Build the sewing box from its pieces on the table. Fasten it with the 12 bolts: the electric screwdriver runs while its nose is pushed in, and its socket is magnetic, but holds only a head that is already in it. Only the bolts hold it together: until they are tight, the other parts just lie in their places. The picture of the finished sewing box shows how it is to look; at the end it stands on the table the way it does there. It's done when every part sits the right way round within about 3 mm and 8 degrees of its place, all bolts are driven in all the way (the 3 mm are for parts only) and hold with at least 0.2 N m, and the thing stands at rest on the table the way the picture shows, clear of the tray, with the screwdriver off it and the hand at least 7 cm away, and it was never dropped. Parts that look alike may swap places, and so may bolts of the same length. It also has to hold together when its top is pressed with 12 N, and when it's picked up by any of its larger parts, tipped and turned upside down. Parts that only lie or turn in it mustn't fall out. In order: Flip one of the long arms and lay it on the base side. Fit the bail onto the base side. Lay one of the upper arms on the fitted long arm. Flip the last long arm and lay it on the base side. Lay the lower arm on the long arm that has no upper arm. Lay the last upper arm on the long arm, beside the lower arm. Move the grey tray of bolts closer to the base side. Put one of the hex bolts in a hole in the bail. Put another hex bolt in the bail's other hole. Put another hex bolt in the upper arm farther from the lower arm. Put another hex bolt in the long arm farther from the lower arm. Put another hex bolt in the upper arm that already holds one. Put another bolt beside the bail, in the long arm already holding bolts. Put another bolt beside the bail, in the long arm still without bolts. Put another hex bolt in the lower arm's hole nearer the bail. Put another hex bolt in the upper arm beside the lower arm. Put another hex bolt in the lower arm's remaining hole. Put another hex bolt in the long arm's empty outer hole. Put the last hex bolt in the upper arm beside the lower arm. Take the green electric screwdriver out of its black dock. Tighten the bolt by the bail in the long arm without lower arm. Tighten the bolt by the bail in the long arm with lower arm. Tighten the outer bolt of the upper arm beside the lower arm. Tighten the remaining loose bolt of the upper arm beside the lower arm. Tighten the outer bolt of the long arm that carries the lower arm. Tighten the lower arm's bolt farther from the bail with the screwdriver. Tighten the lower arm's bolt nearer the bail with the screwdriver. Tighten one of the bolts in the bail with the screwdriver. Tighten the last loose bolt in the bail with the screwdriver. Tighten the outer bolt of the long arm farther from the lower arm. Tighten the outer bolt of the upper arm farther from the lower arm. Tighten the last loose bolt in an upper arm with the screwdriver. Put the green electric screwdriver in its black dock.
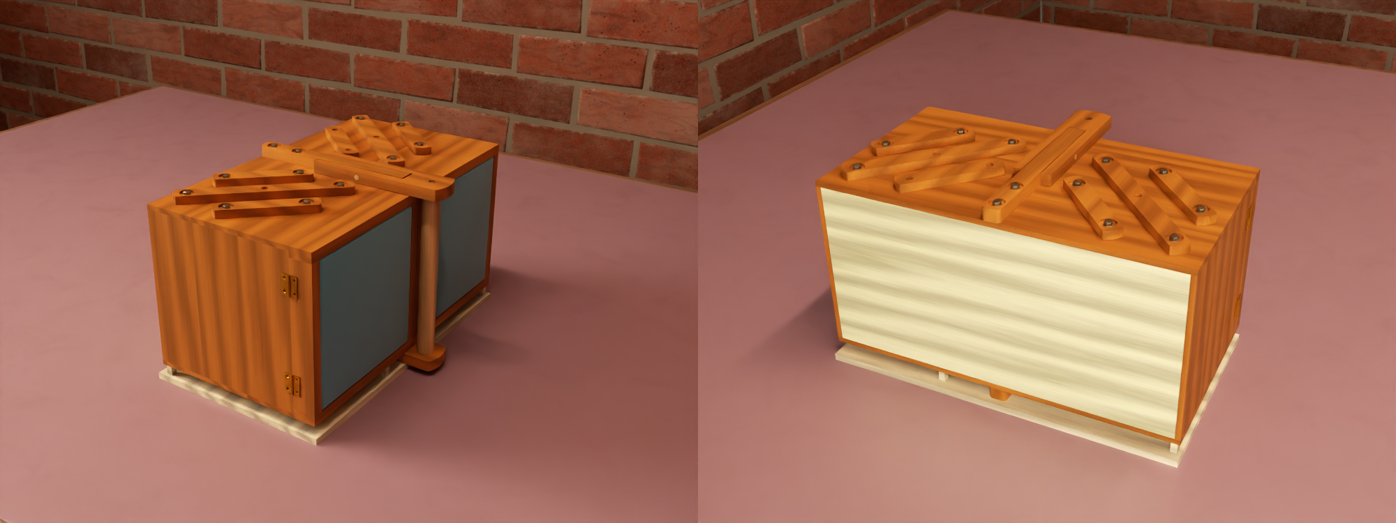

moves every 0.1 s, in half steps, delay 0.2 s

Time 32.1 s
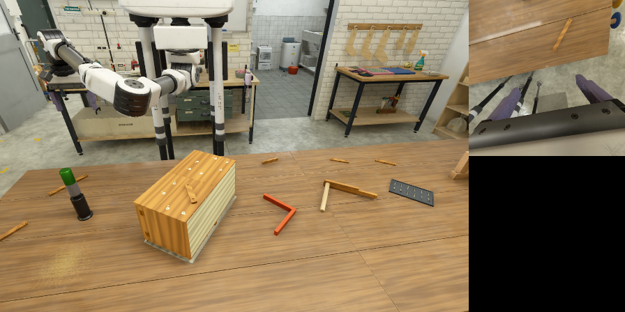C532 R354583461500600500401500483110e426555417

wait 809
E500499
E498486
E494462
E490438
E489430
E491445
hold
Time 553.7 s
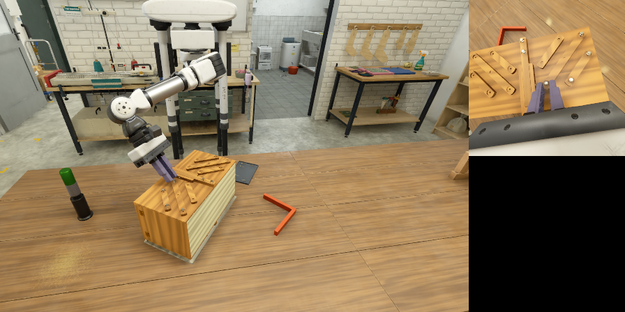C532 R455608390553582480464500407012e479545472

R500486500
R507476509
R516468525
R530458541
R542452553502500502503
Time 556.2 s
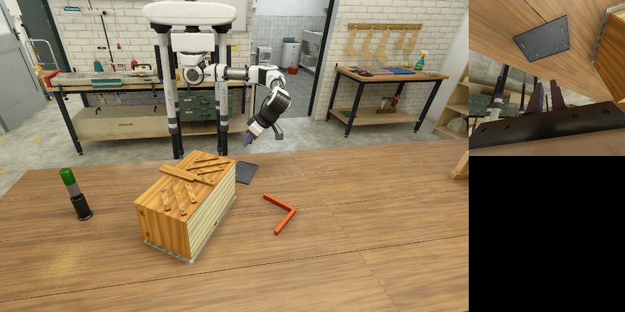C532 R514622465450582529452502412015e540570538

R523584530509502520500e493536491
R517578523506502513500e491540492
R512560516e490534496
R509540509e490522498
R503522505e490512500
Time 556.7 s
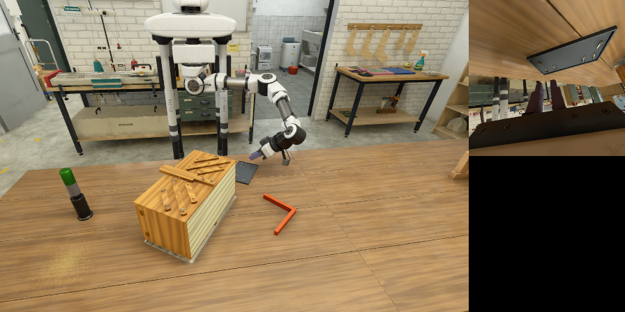C532 R521644473435567537450500413015e539581536

hold
hold
hold
hold
hold
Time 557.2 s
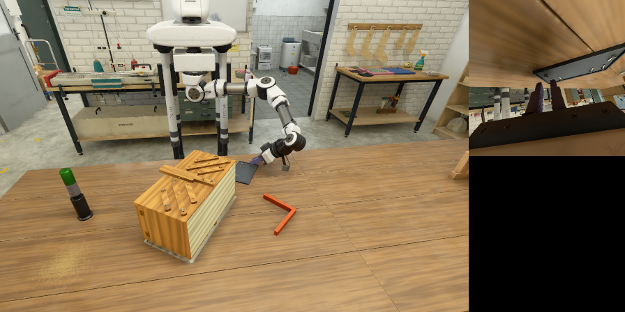C532 R522647474436567537450500413015e539582536

hold
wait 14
R500504500500500500495
R500508500500504500500
R500512498
R500512498500502500505
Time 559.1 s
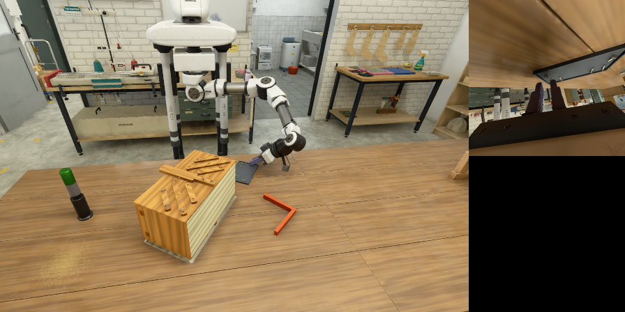C532 R522648474436567537450500413015e539582536

R498510498
R497504495
R497502493
R499502496
R500506500
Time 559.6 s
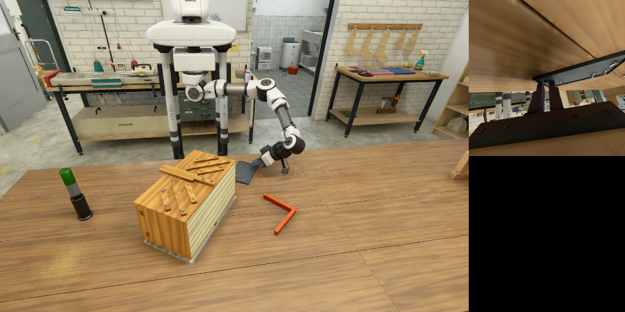C532 R521650473437567538449500414010e539584534

R502508502
R502506502500500500490
hold
hold
hold
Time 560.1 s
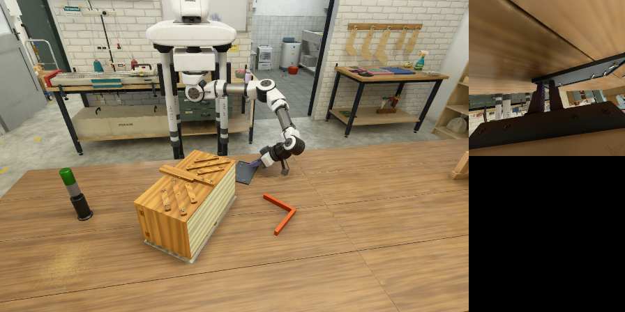C532 R521651473436567538449500414010e539585534

hold
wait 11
R500498498
R500488498
R497464495
R493442491e496466499
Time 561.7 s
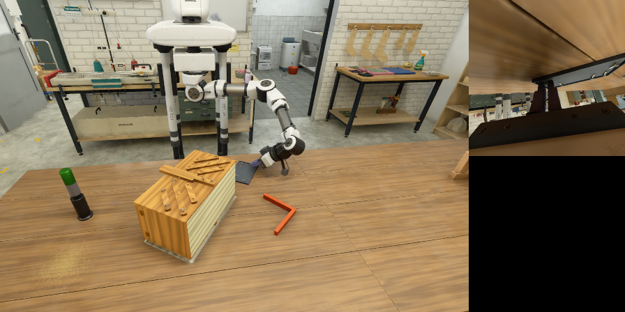C532 R521651473437567538449500414006e539584534

R486424484497500495500
R477412478493500491500
R472408473488500484500e485428506
R467410466483502477500
R462416457478502470500e485440508
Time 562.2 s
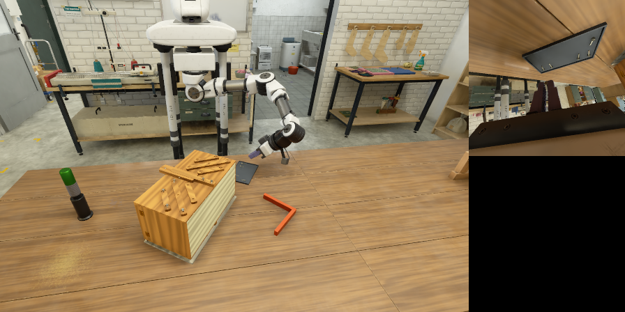C532 R518632469440572535449500414006e537570535

R458420449475502466500e491466505
R454426446474502461500e490474496
R450430443472502461500e484470487
R445434440472502461500e482474475
R441442436472502461500e480480460
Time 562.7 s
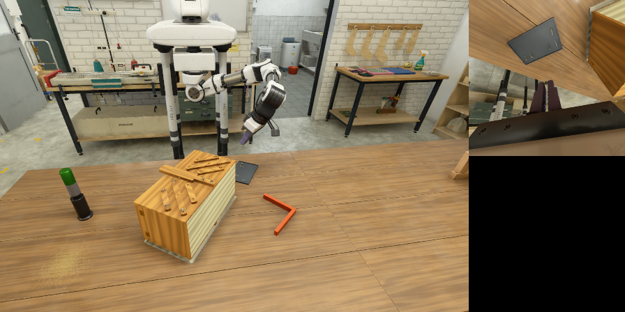C532 R507611456467593519446498416006e533558535

R440452432474502461500e478492446
R439458429474502459500e472492437
R435466429472502459500e463486431
R433474426472502459500e457486426
R433488424474502459500e453500417
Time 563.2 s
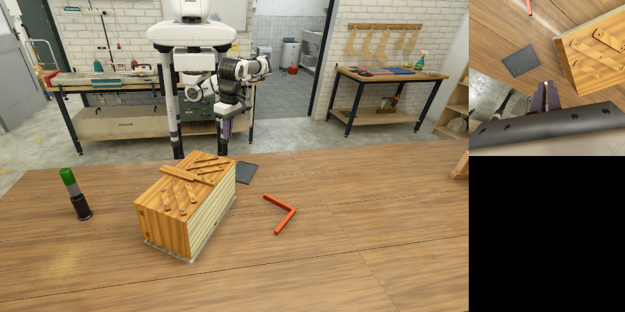C532 R491597438504600495444498417006e525554520

R434500422474502461500
R435514429477502464500
R438526435479502468500e441504428
R446538443485502477500e455532430
R457544451490502484500
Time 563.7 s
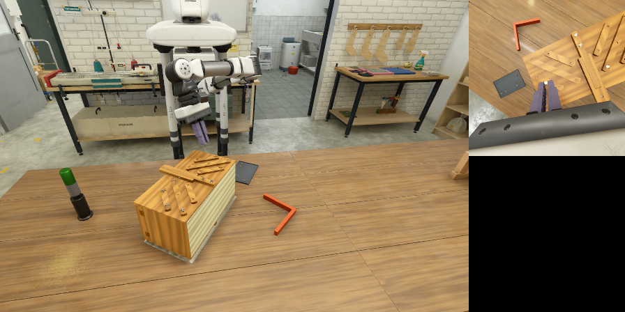C532 R473596419537589473442500419006e510553499

R471538465
R483528481
R493516491500500500500
hold
hold
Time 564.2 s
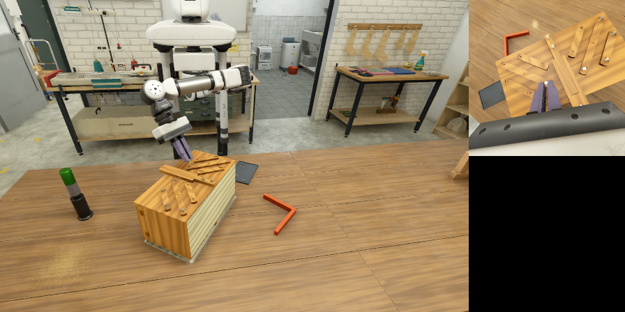C532 R464605409546583467441500419006e504559489

hold
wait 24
R500502500500500498500
R500504500503500496500
R498506500505500495500
R498506500505500495500
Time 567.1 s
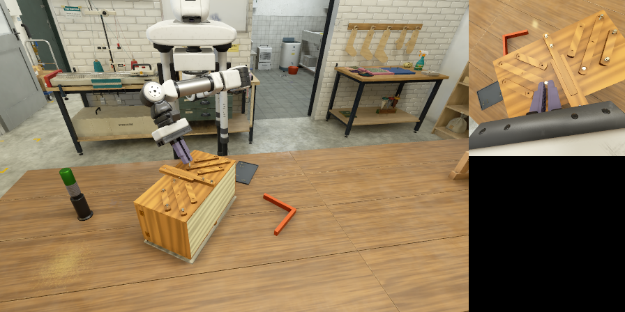C532 R464605409546582467441501419006e503559489

R500506502505500495500
R500506502
R500506500502500498500
R500506500
R500506500
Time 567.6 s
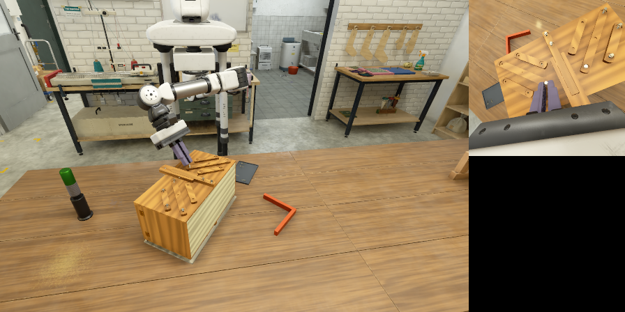C532 R464607409550582470441506419006e501559487

hold
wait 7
R500500500500500500514
R500500500500500500506
hold
hold
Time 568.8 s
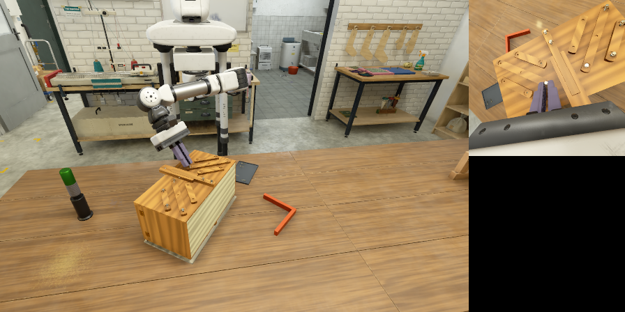C532 R464608409550582471441507419006e501560487

hold
hold
hold
R500494500
R500486500
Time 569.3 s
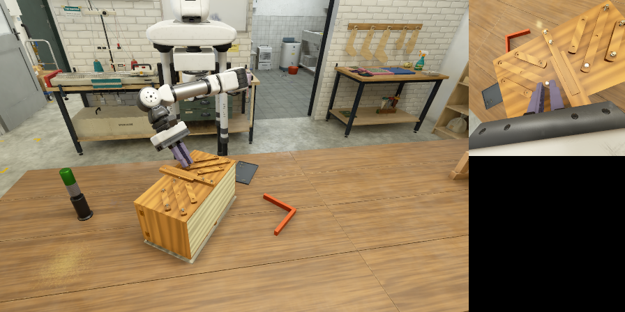C532 R464608409550582471441507419012e501560487

R507472507
R519460517500500502503
R537452532501498506500e534476540
R555452545504498513500
R568464558508496526500
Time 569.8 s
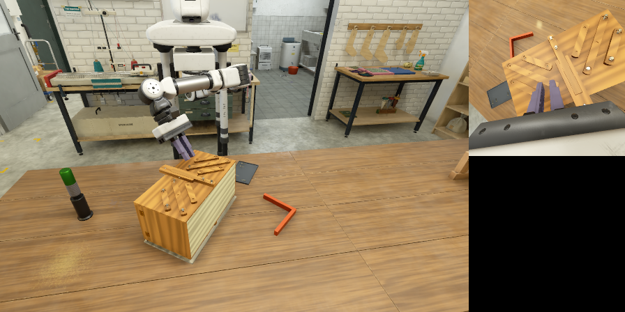C532 R468600412548583471442506419012e505556492

R575484563514492541500e579522576
R577506563518490550500
R573526560520490554500
R570544556521488556500e565568563
R565556551525488557500e551554563
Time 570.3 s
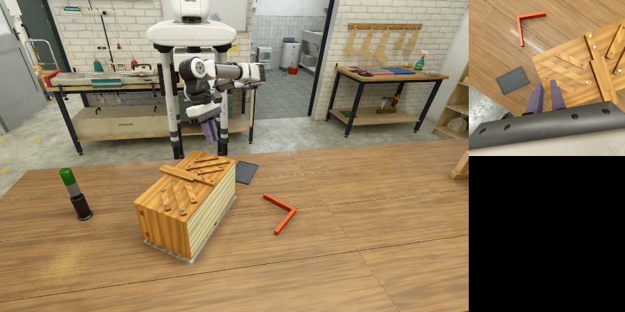C532 R487597428516597484447495416015e525564511

R559568546525488557500
R554576539525488557500e532582538
R549586532528488555500
R544592527530490553500e512574512
R537596524528490551500e506562503
